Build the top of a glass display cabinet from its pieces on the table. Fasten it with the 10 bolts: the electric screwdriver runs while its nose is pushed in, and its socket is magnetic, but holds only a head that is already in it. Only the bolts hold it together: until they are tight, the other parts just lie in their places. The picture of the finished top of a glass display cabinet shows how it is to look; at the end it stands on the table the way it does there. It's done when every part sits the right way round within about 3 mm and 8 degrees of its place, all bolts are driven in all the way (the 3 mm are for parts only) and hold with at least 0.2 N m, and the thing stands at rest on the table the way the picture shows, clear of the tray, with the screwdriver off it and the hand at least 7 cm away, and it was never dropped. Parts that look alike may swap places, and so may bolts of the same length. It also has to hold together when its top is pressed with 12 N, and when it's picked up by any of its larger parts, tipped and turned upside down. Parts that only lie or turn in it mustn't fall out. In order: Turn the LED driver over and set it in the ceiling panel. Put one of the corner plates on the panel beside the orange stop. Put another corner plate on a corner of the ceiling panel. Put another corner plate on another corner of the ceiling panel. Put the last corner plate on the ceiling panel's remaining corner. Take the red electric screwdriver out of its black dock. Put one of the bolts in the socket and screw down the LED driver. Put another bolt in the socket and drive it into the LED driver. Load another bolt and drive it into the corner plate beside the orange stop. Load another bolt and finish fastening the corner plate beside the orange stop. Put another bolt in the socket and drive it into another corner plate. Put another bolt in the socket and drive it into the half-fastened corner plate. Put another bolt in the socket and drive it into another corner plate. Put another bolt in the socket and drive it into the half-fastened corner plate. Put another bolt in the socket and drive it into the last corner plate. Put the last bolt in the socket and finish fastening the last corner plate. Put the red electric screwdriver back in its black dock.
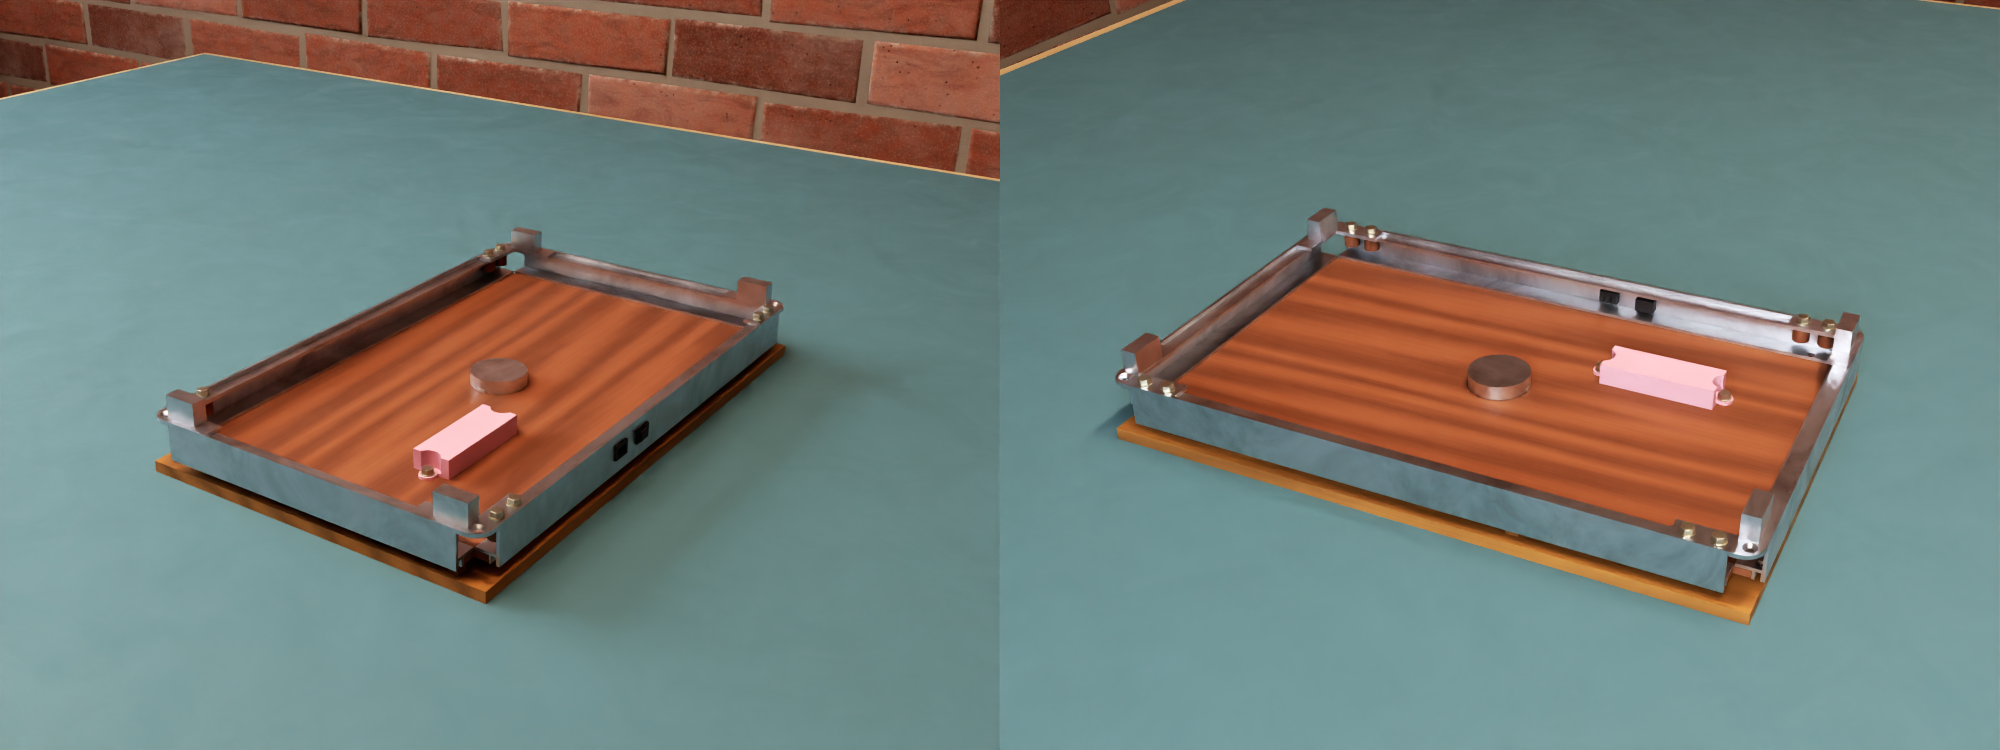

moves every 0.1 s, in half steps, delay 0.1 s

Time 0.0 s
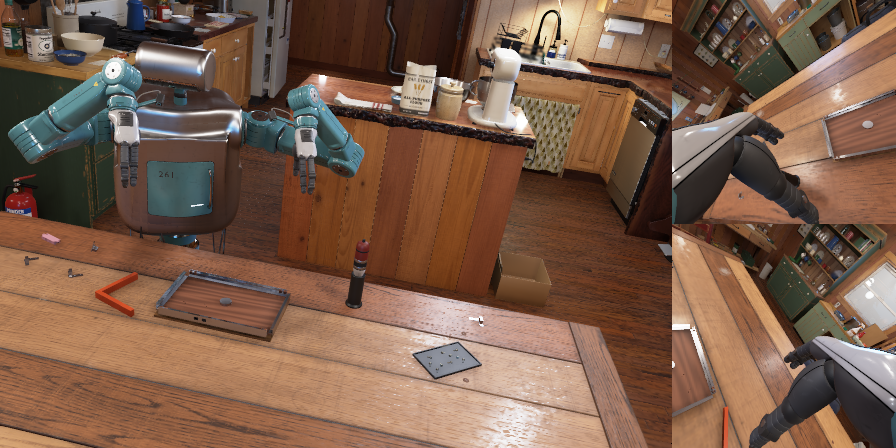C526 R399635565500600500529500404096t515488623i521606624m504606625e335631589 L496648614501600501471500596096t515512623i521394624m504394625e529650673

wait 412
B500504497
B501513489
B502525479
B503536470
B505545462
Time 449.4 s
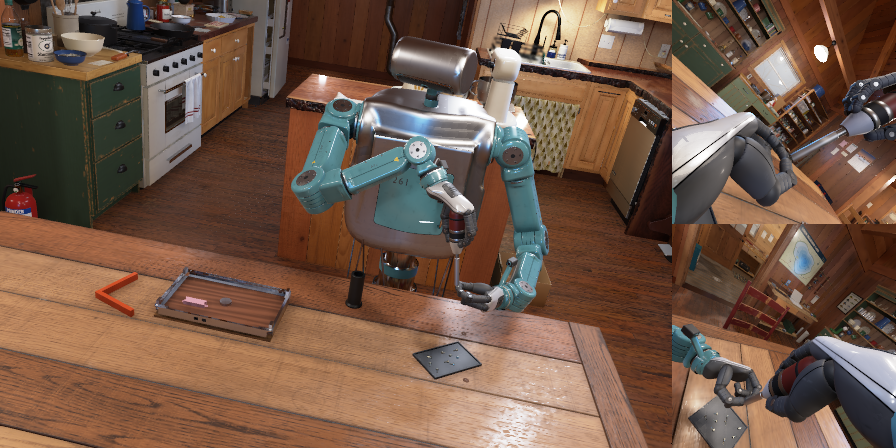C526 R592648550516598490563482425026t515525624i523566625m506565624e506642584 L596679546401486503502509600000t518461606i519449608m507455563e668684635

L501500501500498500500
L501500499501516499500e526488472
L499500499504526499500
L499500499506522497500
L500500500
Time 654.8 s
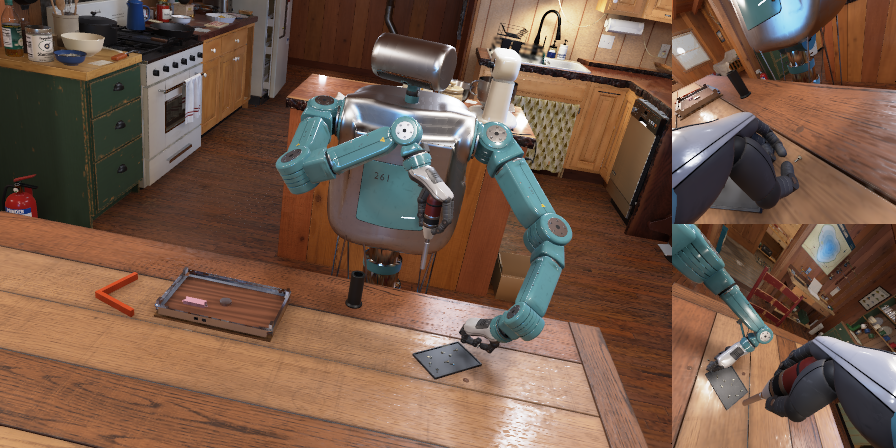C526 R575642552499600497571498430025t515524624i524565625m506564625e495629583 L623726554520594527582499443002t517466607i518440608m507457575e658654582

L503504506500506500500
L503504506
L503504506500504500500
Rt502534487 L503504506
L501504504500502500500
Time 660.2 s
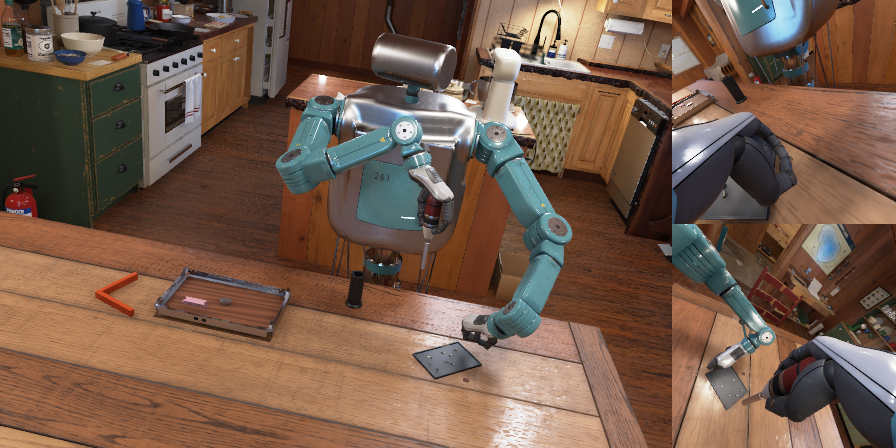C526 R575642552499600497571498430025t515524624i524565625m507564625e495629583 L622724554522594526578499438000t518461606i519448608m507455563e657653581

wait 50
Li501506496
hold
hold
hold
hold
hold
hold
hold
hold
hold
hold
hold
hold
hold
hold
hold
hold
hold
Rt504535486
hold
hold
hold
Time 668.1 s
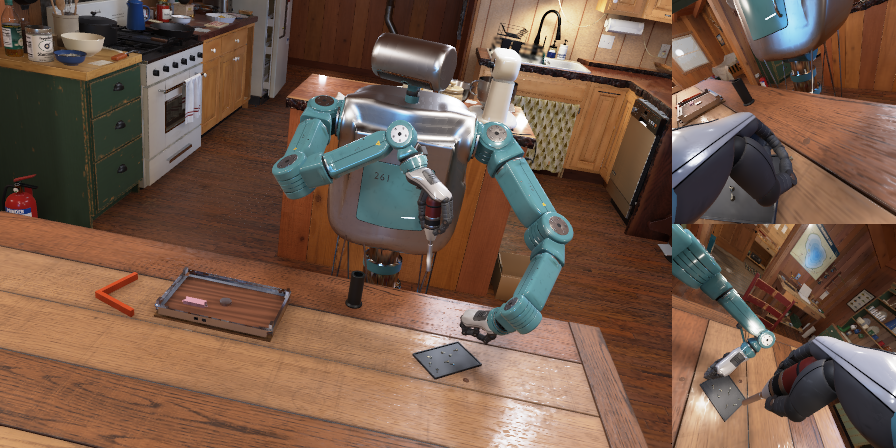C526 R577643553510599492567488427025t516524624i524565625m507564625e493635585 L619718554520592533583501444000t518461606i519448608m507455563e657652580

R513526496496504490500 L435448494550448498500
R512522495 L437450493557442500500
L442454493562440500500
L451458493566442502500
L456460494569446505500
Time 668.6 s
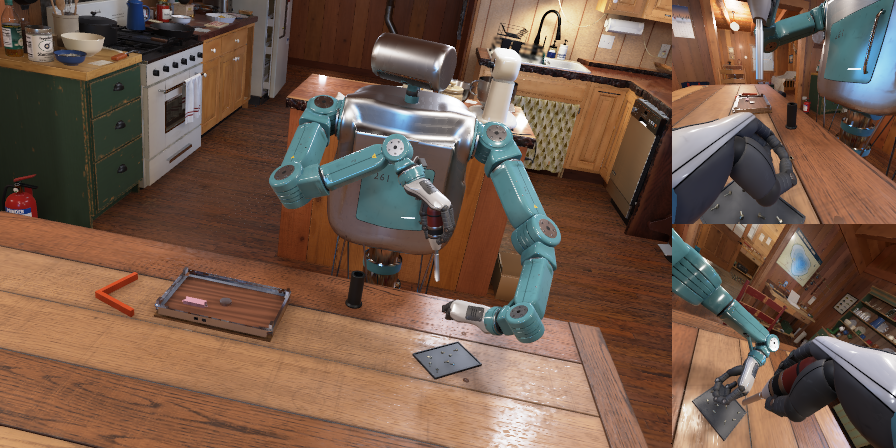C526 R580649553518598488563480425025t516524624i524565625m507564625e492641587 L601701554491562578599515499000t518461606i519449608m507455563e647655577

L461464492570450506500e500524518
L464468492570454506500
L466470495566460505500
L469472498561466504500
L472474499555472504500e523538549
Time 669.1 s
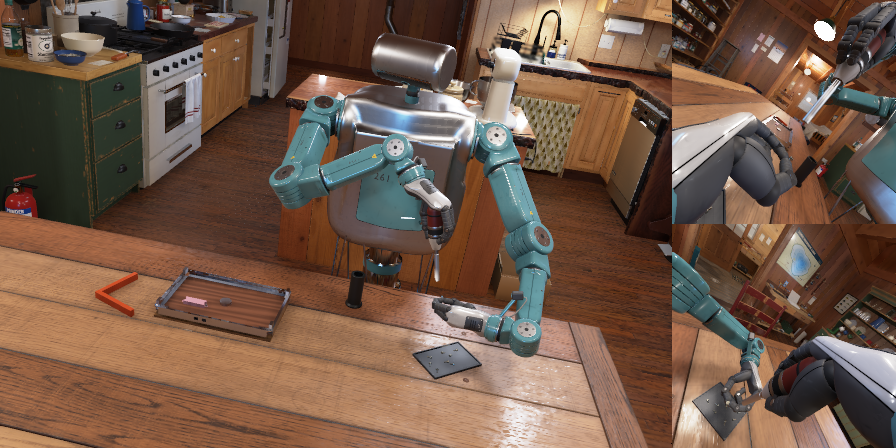C526 R580649553518598488563480425025t516524624i524565625m507564625e492641587 L590691553456512589590507543000t518461606i519449608m507456563e648661582

L476480497548476502500e513538547
L483486499534484502500
L492494500
L499500499504498502500
L500500500
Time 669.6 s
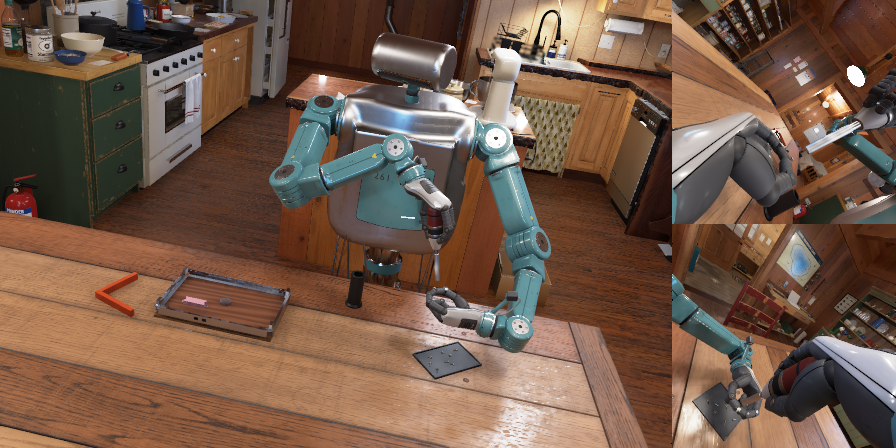C526 R580649553518598488563480425025t516524624i524565625m507564625e492641587 L584685552441480579581490558000t518461606i519449608m507456563e652668591

hold
hold
hold
hold
hold
hold
Rt503535486
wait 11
Ri498486496
hold
hold
hold
hold
Rt502534487
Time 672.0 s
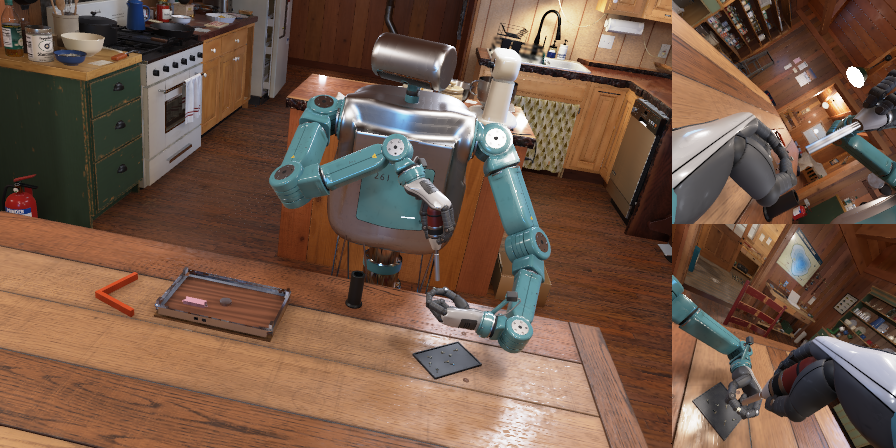C526 R580649553518598488563480425025t516524624i524565625m507564625e492641587 L584685552441480578581490558000t518461606i519449608m507456563e652668592

Ri498487495
Ri498487496
hold
hold
hold
hold
hold
hold
Rt503533488
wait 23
Rt504533488
hold
hold
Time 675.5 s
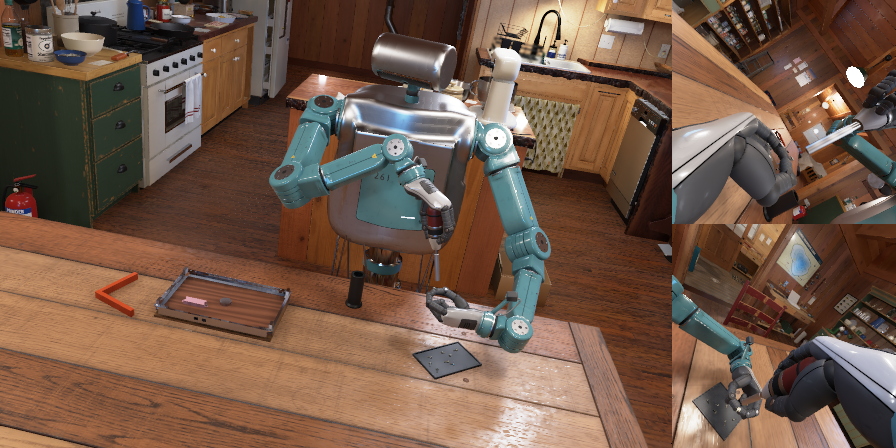C526 R580649553518598488563480425025t516524624i524565625m507564625e492641587 L584685552441480578581490558000t518461606i519449608m507456563e652668592

Rm499486494
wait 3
Rt502533488
hold
hold
L501494499
L503488497
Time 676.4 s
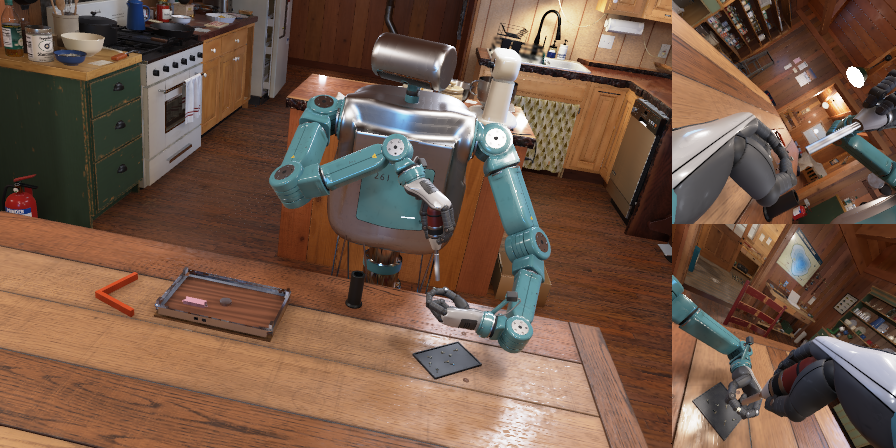C526 R580649553518598488563480425025t516524624i524565625m507564625e492641587 L584685552441480578581490558000t518461606i519449608m507456563e652668592

L506484497
L506484497
L504484496
L503488497
L501490499
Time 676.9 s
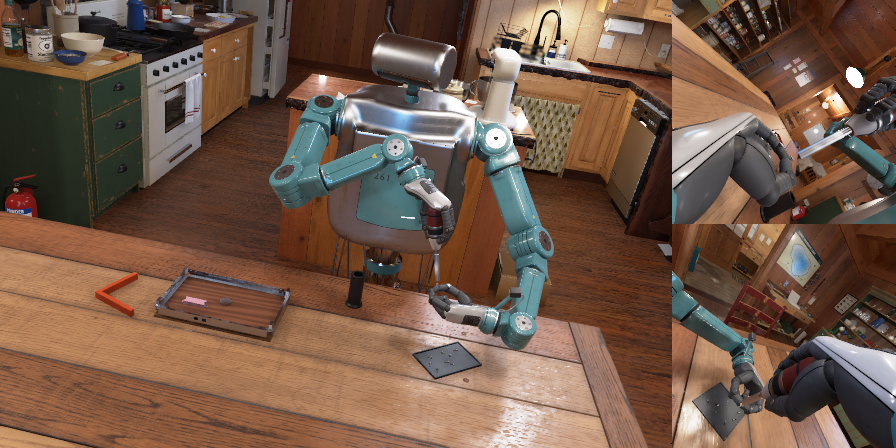C526 R580649553518598488563480425025t516524624i524565625m507564625e492641587 L585681551441480578581490558000t518461606i519449608m507456563e654667592

L501492499
L501492499
L500496500
hold
hold
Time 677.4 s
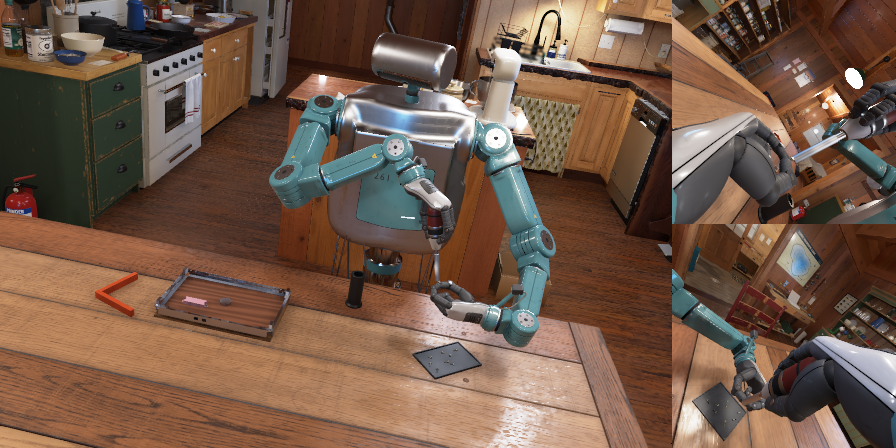C526 R580649553518598488563480425025t516524624i524565625m507564625e492641587 L586679551441480578581490558000t518461606i519449608m507456563e655667592

L499500501
hold
L497500503
L497498503
hold
L499498501499502499500t501495498
L499498501499508496500
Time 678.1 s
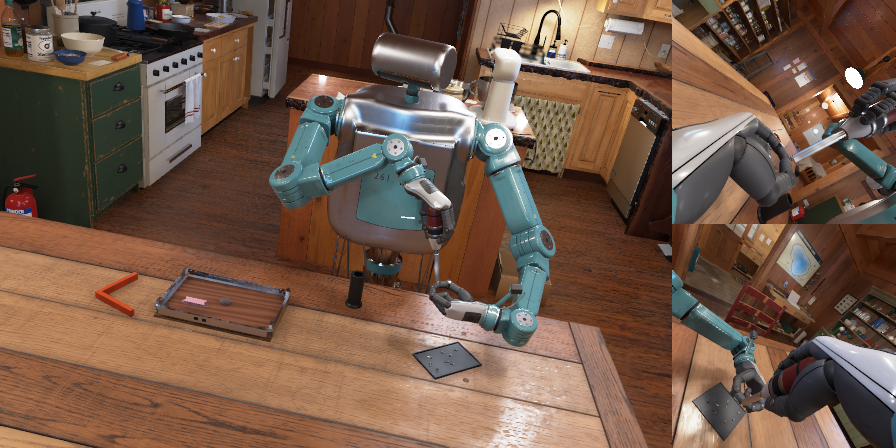C526 R580649553518598488563480425025t516524624i524565625m507564625e492641587 L585679552441480578581490558000t517461606i519449608m507456563e655667592

L500498500497514494500
L499498499497518494500
L500498500497518494500
hold
L500500500500504500500
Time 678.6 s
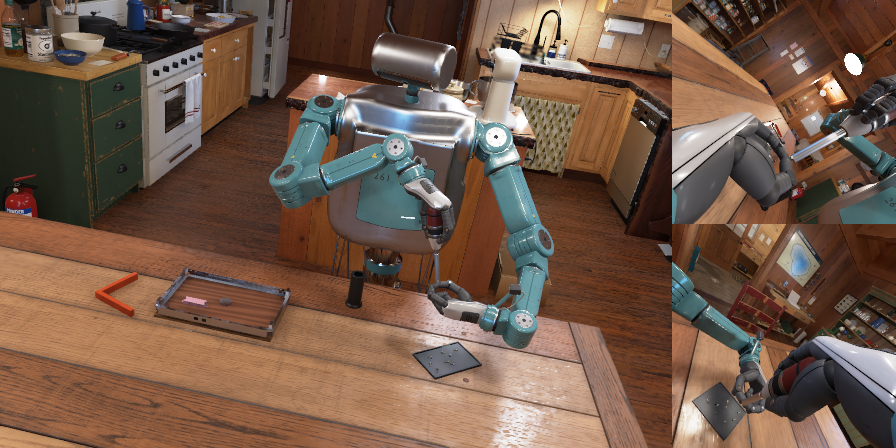C526 R580649553517598488563480425025t516524624i524565625m507564625e492641587 L585679552451484586587487548000t518461606i519449608m507456563e651664586

L500500500
hold
hold
Li501505497
hold
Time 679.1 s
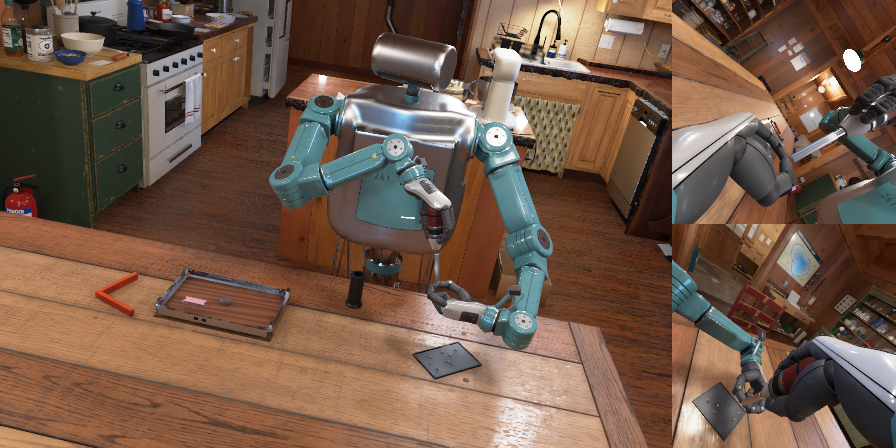C526 R580649553518598488563480425025t516524624i524565625m507564625e492641587 L585679552452484586587488547000t518461606i519449608m507456563e650664586

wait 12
L501502501503500500500
L503502500506500503500t501495497
L501502499506500503500
L501500499506500503500
hold
L501498501
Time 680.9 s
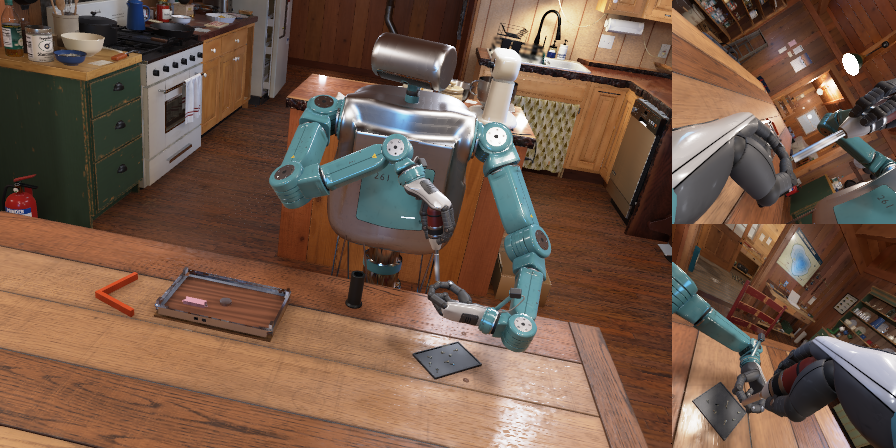C526 R580649553518598488563480425025t516524624i524565625m507564625e492641587 L586679552452479585588488546000t518461606i519449608m507456563e649665586

hold
hold
L499498501
hold
L499500501
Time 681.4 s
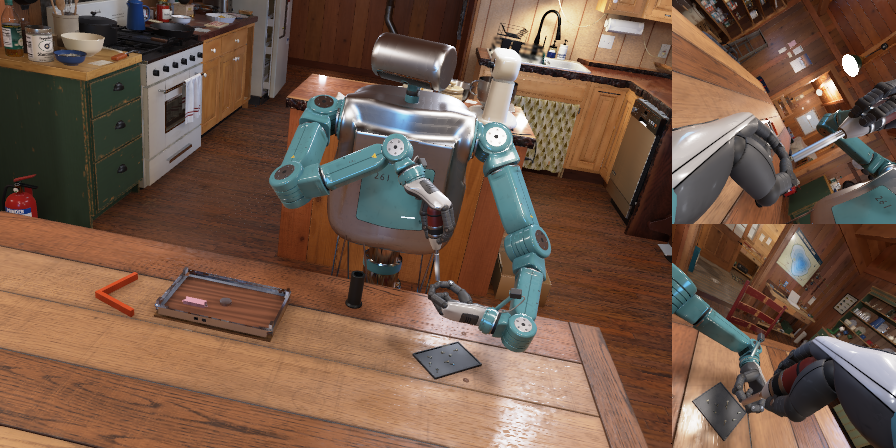C526 R580649553518598488563480425025t516524624i524565625m507564625e492641587 L586679552452479585588487546000t518461606i519449608m507456563e649665586

hold
L499500501
hold
L500498503496500498500
L501498501493500495500
L500498500493500495500
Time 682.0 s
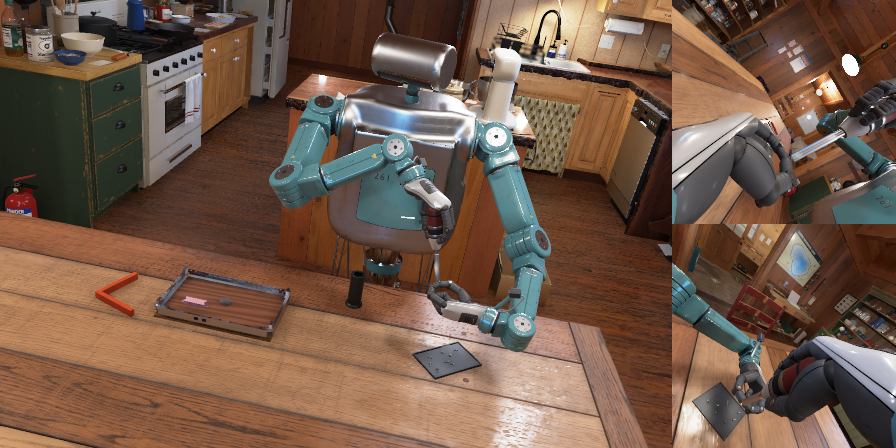C526 R580649553518598488563480425025t516524624i524565625m507564625e492641587 L586679552452480585588488546000t518461606i519449608m507456563e650665587

L499498499494500497500
hold
hold
hold
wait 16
L500500500499494501500
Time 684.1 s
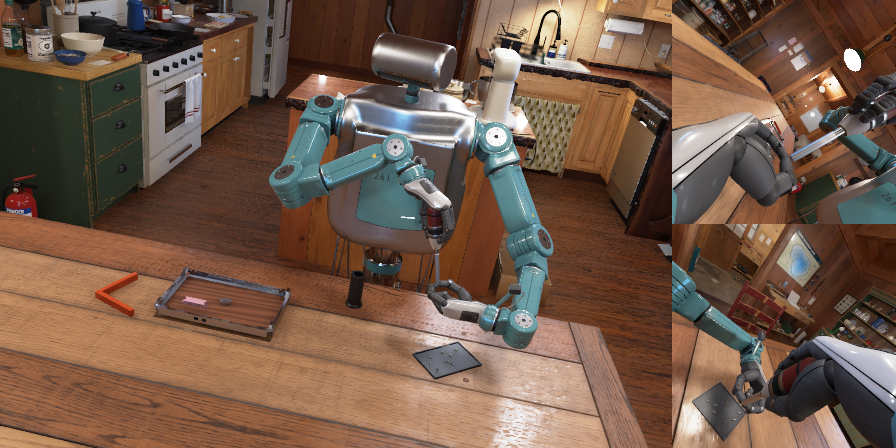C526 R580649553518598488563480425025t516524624i524565625m507564625e492641587 L586679552452484586587487547000t518461606i519449608m507456563e651664586

L503500500497486503500
L503500500496484501500
L501498501496482501500
L501498501497476503500
L501498501496470504500
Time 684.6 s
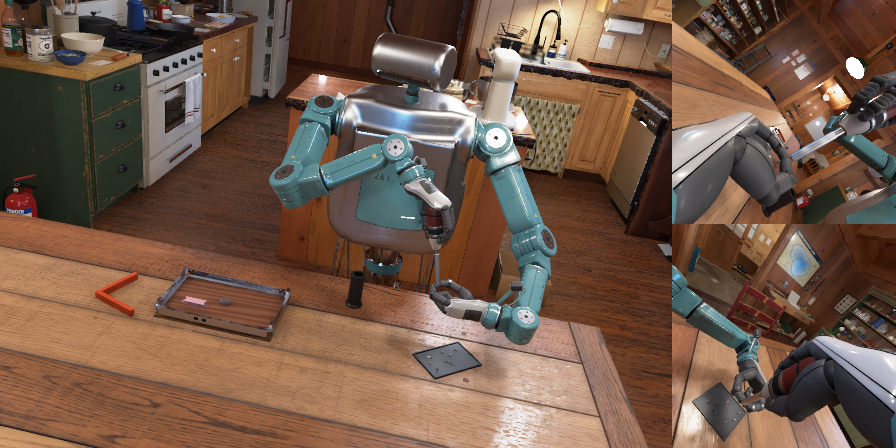C526 R580649553518598488563480425025t516524624i524565625m507564625e492641587 L585679552441486579581490558000t518461606i519449608m507456563e658667593

L501500501494468503500
L504500502494468503500e530520557
L504500502494466503500
L501500501494466503500
L500502503494468505500
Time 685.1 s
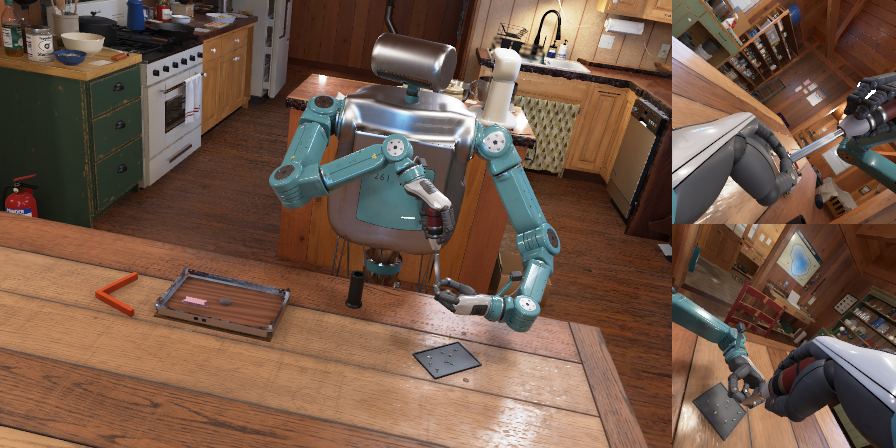C526 R580649553518598488563480425025t516524624i524565625m507564625e492641587 L585679551420488559560496580000t518461606i519449608m507456563e666671608

L501502501496472504500
L501500501499488501500e496514525
L500500500501506499500t500495497
Ri497486495 L499500499504522499500
L499500499506526497500
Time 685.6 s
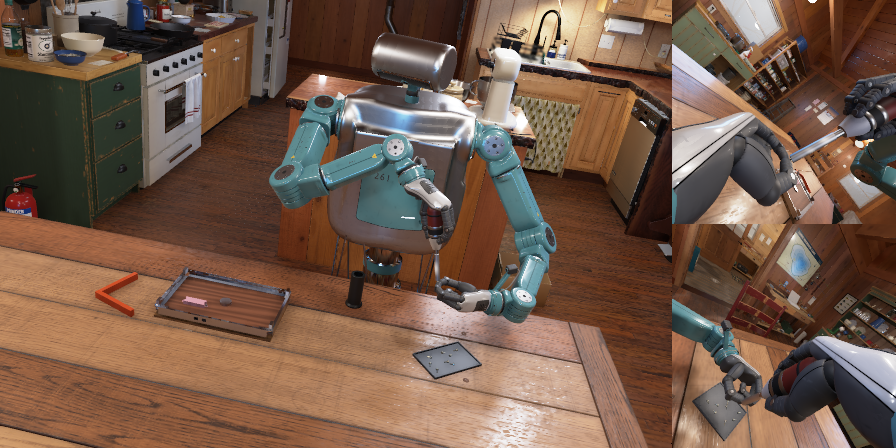C526 R580649553518598488563480425025t516524624i524565625m507564625e492641587 L585679551415488551552498586000t518461606i519449608m507456563e665673611

L500500500504518499500
hold
Rt503534487
hold
hold
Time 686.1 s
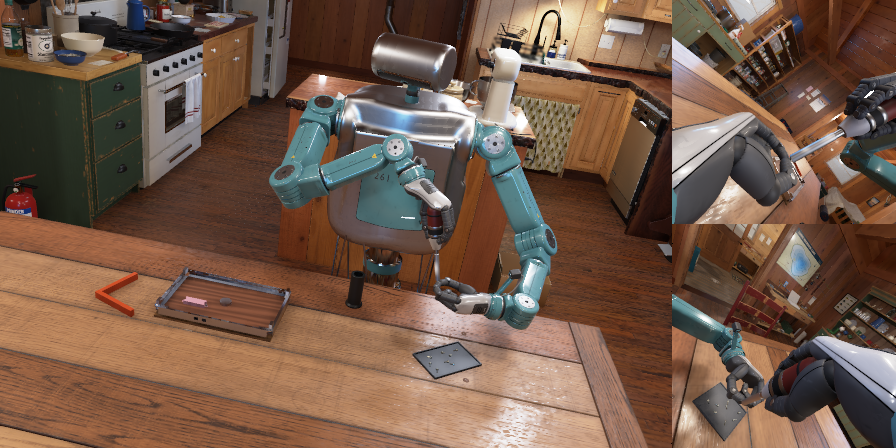C526 R580649553518598489563480425025t516524624i524565625m507564625e492641587 L585679552421487559560496580000t518461606i519449608m507456563e664672607

hold
hold
hold
hold
hold
Rt502534487
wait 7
L500498500497500497500
L501498499491500490500t500496498i501504498
L503498497487500482500
L503498497487500482500
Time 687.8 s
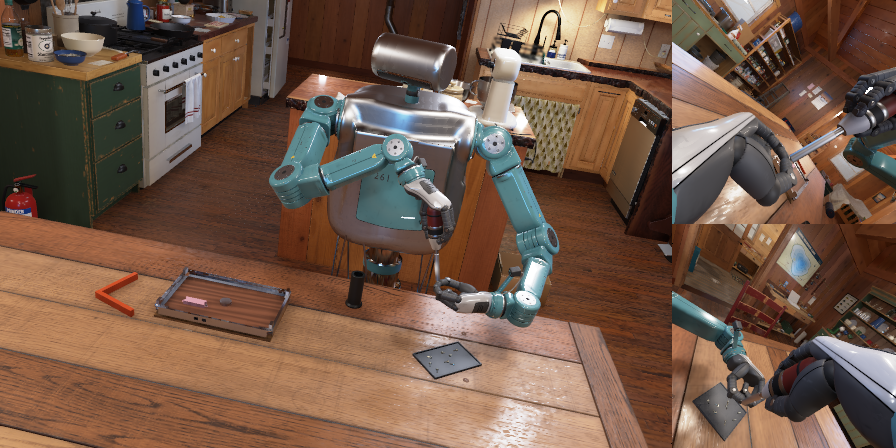C526 R580649553518598488563480425025t516524624i524565625m507564625e492641587 L585679551420496560560496580000t518461606i519449608m507456563e666671607

R499498501499500501500 L503502497489500485500t500497498i500503498
L503508497492500491500
L503516500
R500498500 L503518500t500496498i501504497
L503518500i501503498m500500501
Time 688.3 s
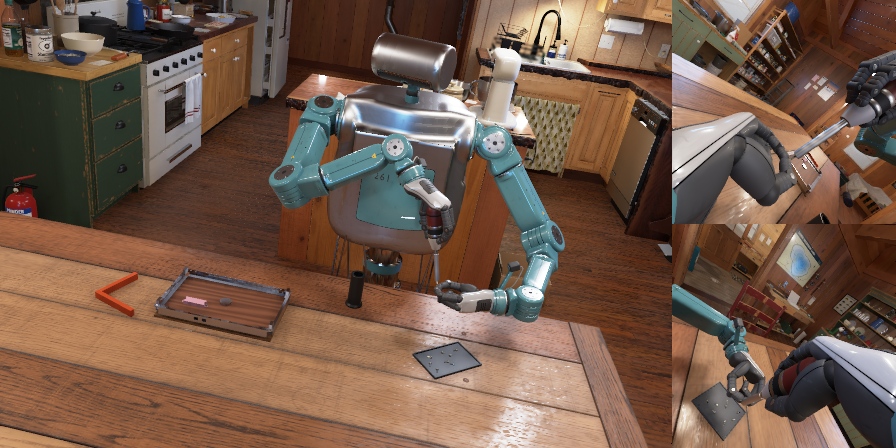C526 R580649553517598488563479425025t515524624i524565625m507564625e492641587 L586682551420505560560496580000t518461606i519449607m507456563e667670606

hold
hold
L500500500
hold
hold
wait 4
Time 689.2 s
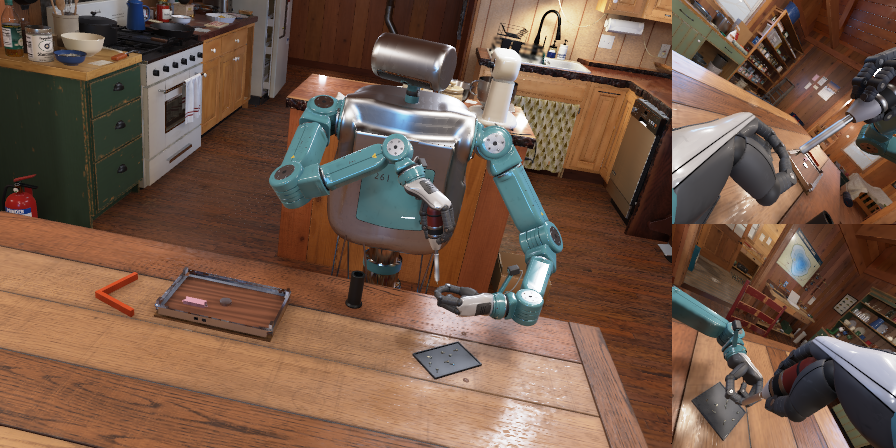C526 R580649553517598488563480425025t515524624i524565625m507564625e492641587 L586683551420505560560496580000t518460606i520450607m507456564e666670606

hold
hold
hold
hold
hold
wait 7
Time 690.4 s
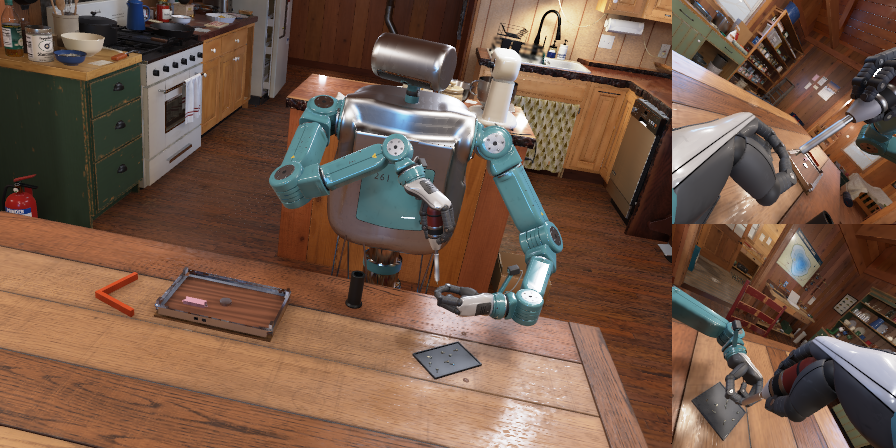C526 R580649553517598488563480425025t515524624i524565625m507564625e492641587 L586683551420505560560496580000t518460606i520450607m507456564e666670606

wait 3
B499499500
B499498500
B499497500
B499496500
B499496500
